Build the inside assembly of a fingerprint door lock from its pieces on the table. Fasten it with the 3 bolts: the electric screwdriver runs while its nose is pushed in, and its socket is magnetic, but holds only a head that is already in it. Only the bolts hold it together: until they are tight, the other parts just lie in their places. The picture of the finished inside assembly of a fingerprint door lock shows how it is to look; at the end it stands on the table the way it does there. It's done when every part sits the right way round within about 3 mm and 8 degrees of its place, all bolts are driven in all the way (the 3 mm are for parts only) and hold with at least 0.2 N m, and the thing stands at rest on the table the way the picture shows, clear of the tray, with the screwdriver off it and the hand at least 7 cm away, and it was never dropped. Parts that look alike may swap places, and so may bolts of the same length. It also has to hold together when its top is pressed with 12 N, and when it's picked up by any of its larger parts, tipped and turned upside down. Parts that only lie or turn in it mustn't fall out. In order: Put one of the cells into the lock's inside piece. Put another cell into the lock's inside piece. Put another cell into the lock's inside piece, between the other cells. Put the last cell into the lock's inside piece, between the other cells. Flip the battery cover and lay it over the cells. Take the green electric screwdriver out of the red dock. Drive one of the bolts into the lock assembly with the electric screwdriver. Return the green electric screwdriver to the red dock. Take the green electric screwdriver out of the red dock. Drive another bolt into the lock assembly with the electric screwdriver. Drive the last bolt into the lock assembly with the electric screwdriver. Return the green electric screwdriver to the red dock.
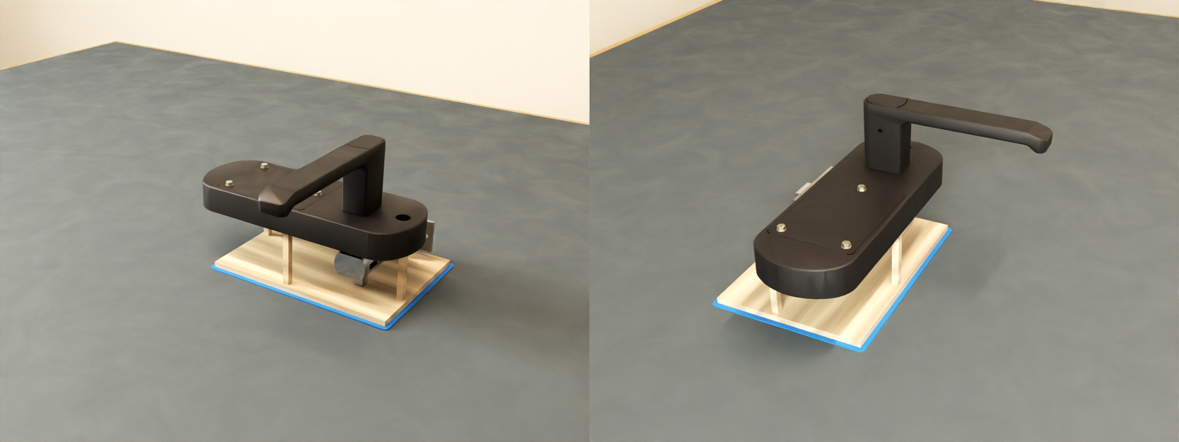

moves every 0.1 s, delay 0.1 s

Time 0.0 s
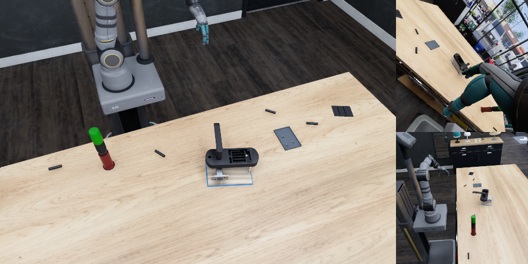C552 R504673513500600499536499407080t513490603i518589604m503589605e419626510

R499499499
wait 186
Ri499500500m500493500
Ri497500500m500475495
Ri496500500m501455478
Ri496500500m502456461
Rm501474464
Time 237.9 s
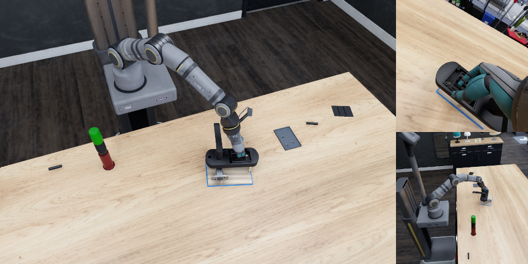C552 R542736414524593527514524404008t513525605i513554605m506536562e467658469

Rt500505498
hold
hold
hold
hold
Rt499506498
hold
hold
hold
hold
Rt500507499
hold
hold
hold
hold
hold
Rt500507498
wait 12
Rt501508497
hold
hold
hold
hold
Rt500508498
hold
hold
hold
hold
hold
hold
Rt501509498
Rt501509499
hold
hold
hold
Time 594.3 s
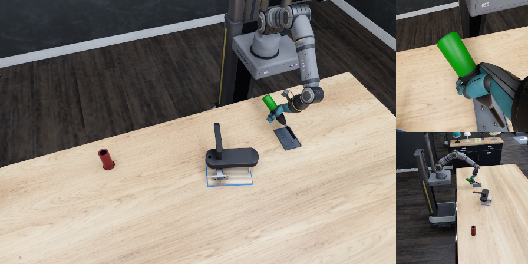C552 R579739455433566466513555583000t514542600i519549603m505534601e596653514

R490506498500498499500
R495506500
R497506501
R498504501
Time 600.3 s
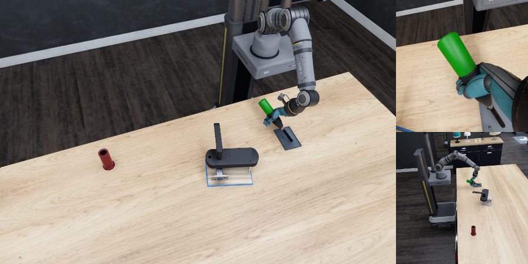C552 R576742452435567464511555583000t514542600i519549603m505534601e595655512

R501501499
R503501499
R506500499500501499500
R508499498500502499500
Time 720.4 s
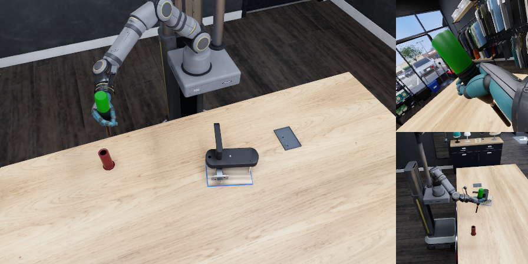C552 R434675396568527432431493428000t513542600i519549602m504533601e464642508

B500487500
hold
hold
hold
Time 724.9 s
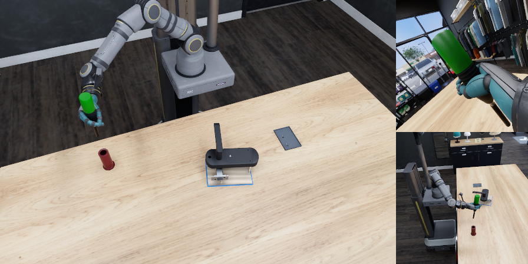C552 R423681402571523433433494426000t514542600i519549602m504534601e454643507

R473531532495497494500
R477531527495497494500
R482529521495497495500
R489526515
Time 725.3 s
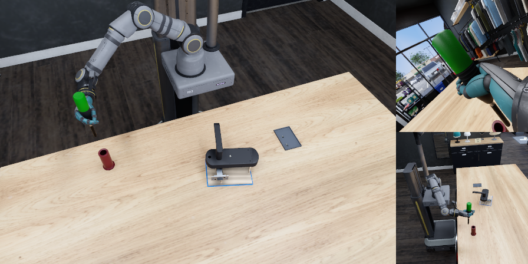C552 R413692413575513435435494424000t514542600i519549602m504534601e446650510

R494521509498499498500
R498515505
R499510502
hold
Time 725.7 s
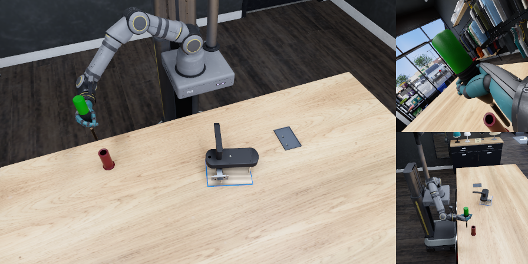C552 R411699416576508435435494424000t514542600i519549602m504534601e441656510

hold
hold
R501499499
R501499499500500501500
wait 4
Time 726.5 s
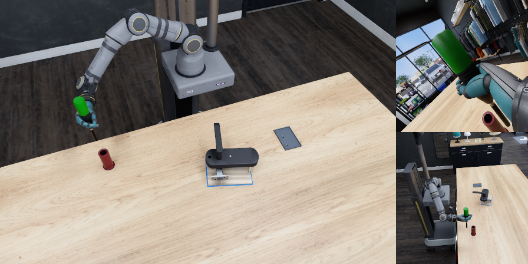C552 R411700416576508435436493424000t514542600i519549602m504534601e441657510

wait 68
R502499498
R504499495
R508499490
R511499484
R514499480
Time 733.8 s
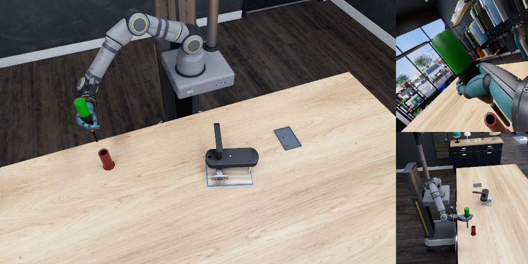C552 R412700414576508435436493424000t514542600i519549602m504534601e441657509

R515499476501500500500
R514501478
R512503481
R509506488
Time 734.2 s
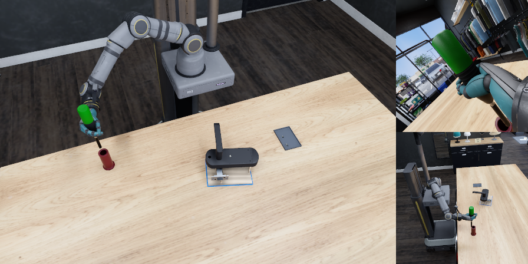C552 R417700406576508436436494424000t514542600i519549602m504534601e442658506

R505509493
R503514497
R501519499
R501524500
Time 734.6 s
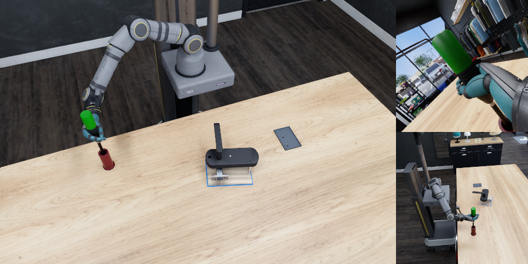C552 R419704404576508435436494424000t514542600i519549602m504534601e442660504

R501527500
R501528500
R501527500
R500523500
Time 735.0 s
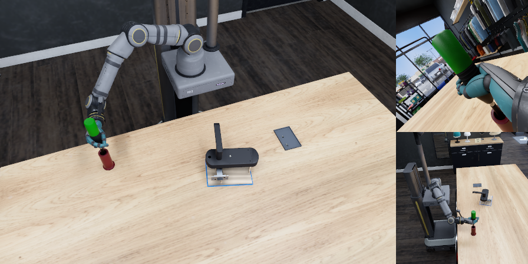C552 R419714404576508435436494424000t514542600i519549602m504534601e440665502

R501519500
R501514500
R501509500
hold
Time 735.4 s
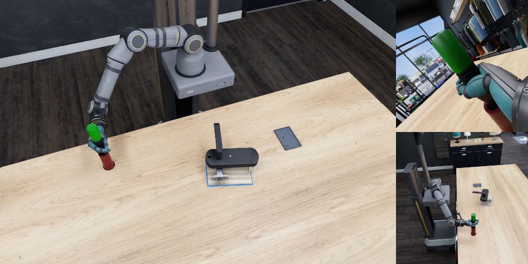C552 R419721404576508435436494424000t514542600i519549602m504534601e438670501

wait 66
R501500501
R501501501
R501502501499500500500
R501502501
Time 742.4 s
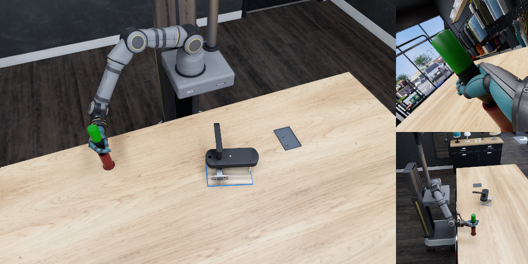C552 R419722404576508435436494424000t514542600i519549602m504534601e438671501

R500502500
R500501499
R500502498
R501502498
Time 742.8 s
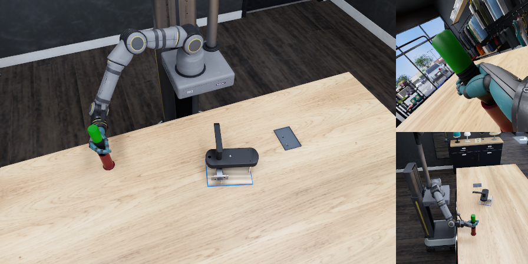C552 R419723404576507435436494424000t514542600i519549602m504534601e437673501

R501503499
R501504500
R501505501
R501504501
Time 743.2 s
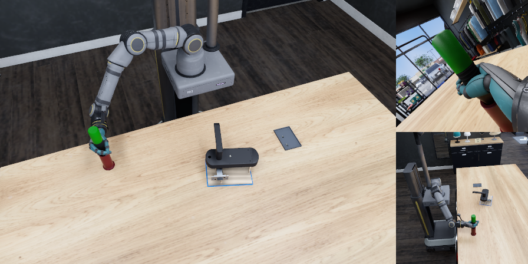C552 R419724404576507435436493424000t514542600i519549602m504534601e437674500

R501502501
hold
R501500500
hold
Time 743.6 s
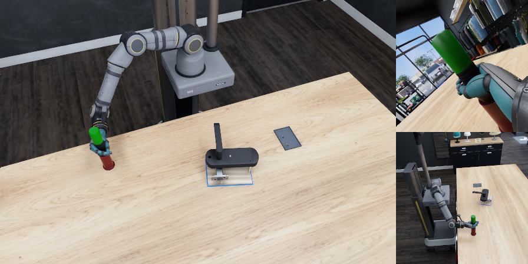C552 R419725404576507435436493424000t514542600i519549602m504534601e437674500

hold
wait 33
R501500500500500500500t495505498i500497499m500502502
Rt499501500i500499500m500500501
R500499500t500499500i500501500m500501500
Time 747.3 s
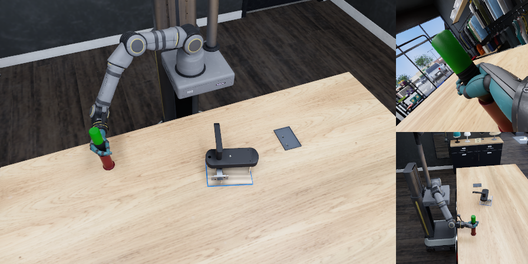C552 R419726404576507436436493424000t514542600i519549602m504534601e437675500

Rt500498500i500501500m500502500
Rt499498500i500502500m500503500
R501499500t499497500i500502500m501504501
Rt499488502i500510501m501514502
Rt498475504i501520502m501527504
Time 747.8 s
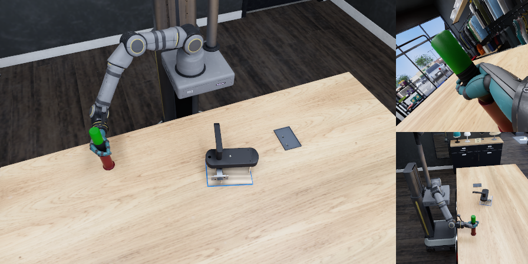C552 R419726404576507436436493423000t515540600i520552603m504535600e437675500

Rt497468504i500524502m501535503
Rt499473502i500522501m500526502
Rt500480501i500515501m500520501
Rt500489500i500507500m500510501
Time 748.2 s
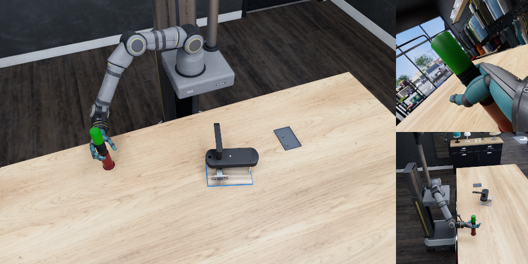C552 R419725404576507435436493424049t512511604i520577605m506568604e437675500

Ri500502500
Ri500499500
R499500501i500498500
R496500504i500496500
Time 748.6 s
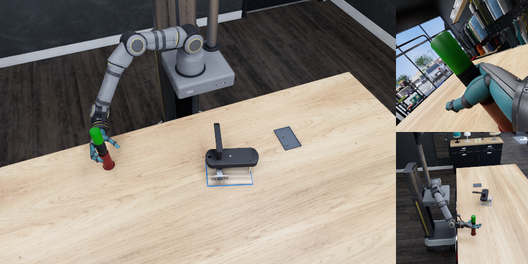C552 R419725404576507435436493424068t512500604i520584606m506578605e437675500

R490500509i500496500
R482500515
R474499522
R469498527
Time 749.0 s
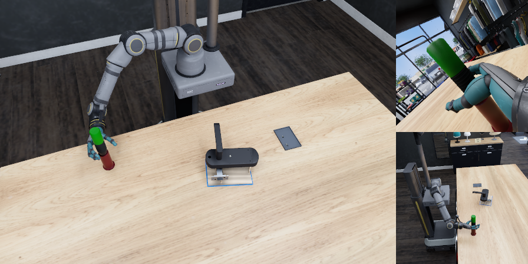C552 R415726408576507435436493424066t512500604i520579606m506578605e436675501

R468496529
R468493527
R473490522
R480491516
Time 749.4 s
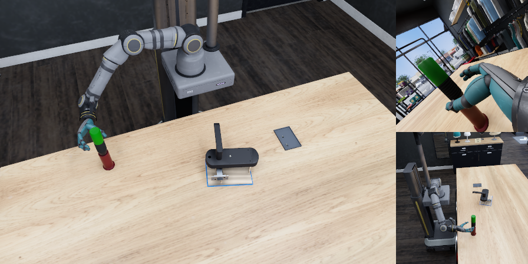C552 R402724418576507435436493424066t512500604i520579606m506578605e433677506

R487493510
hold
R498498502
hold
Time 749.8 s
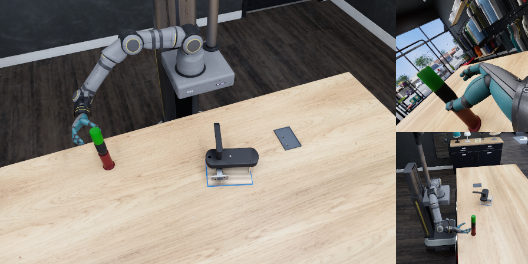C552 R399722421576507436436493424066t512500604i520579606m506578605e433678507

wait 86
Rt500502500i500499500m500498500
R501500498501500502500t500504500i500501500m500499500
R502501497502500504500t500509501i500498500m500496500
R505503496503500507500t501514500i500494500m500493499
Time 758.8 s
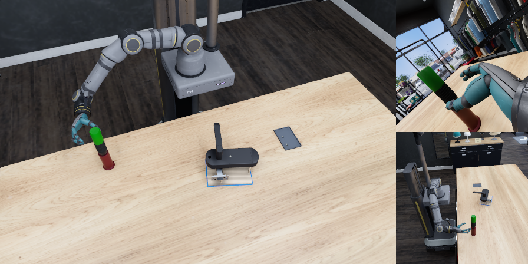C552 R399722421576508436436493424063t513503604i520579606m506577605e433677507

R507505495503500508500t500498500i500498500m499500500
R508506494503500507500m500503500
R507506495502500505500
R505504496
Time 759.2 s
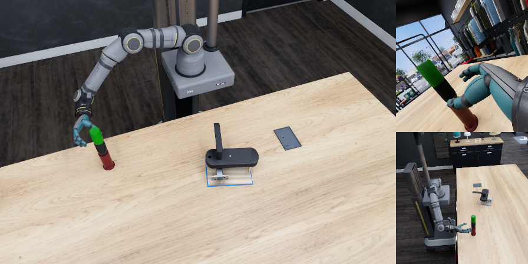C552 R401724419575517436437490423059t513504605i520576606m505576605e434675507

hold
R502500499500500501500
hold
hold
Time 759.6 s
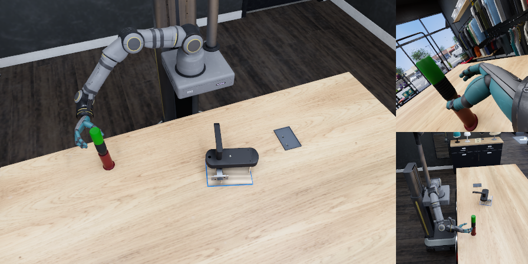C552 R402725419575519436437490423062t512502605i520577606m506577605e434675506

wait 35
R501499499
R504500496
R509500492
R515500487500500501500
R520500483
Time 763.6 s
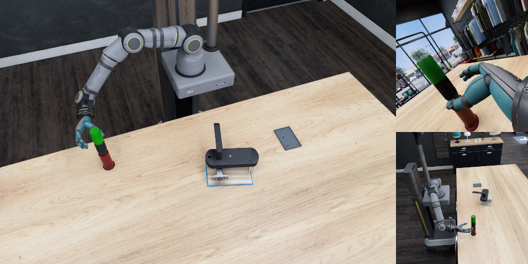C552 R403725418575519436437489423062t512502605i520577606m506577605e434675506

R525500479500500502500
R527500478
R526500479500500502500
R522500482
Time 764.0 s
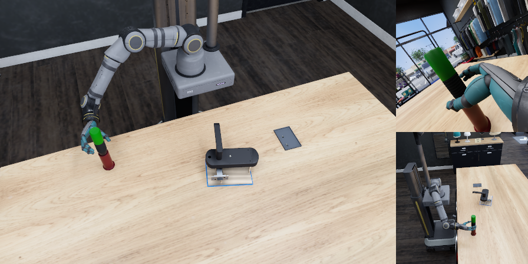C552 R410725411574520436437488423062t512502605i520577606m506577605e436672503

R518500485
R513500489
R508500493
R505500496
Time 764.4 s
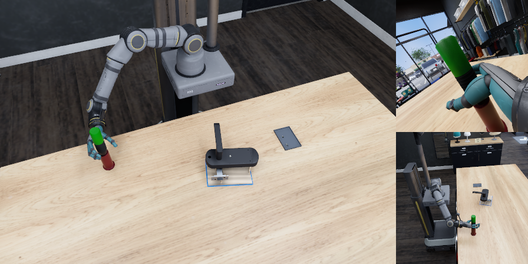C552 R417725406574521436437488423062t512502605i520577606m506577605e438671501

hold
R502499499
hold
hold
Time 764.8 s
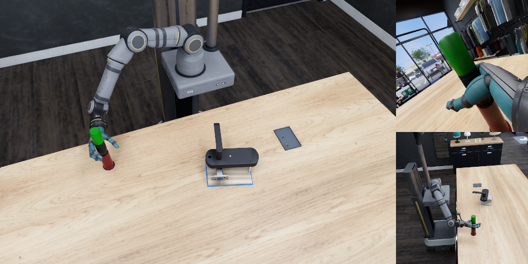C552 R418725405574521436437488423062t512502605i520577606m506577605e438670501

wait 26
Rt500503500i500498500m500496500
Rt500504500i500497500m500495500
Rt500504500m500495500
Rt500504500i500497500m500495500
Rt500504500i500497500m500495500
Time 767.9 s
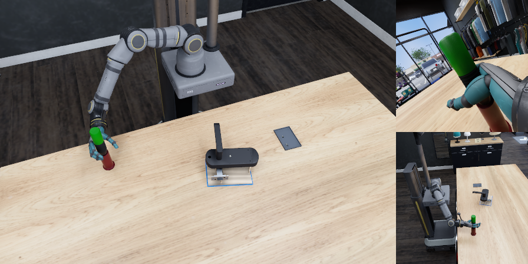C552 R418725405574521436437488423055t513505605i520574606m506573605e438670501

Rt500504500i500497500m500495500
Rt500504500i500497500m500495500
Rt500504500i500496500m500495500
Rt500504500m500495500
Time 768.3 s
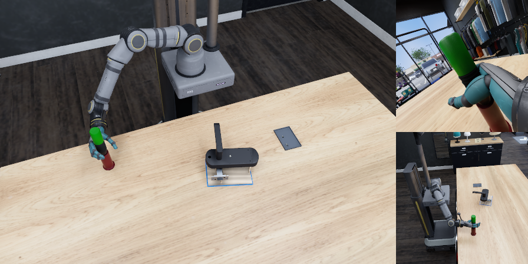C552 R418725405574521436437488423046t513510605i520571606m506567605e438670501

Rt500504500i500496500m500495500
Rt500504500i500495500m500495500
Rt500504500i500495500m500495500
Rt500504500i500494500m500495500
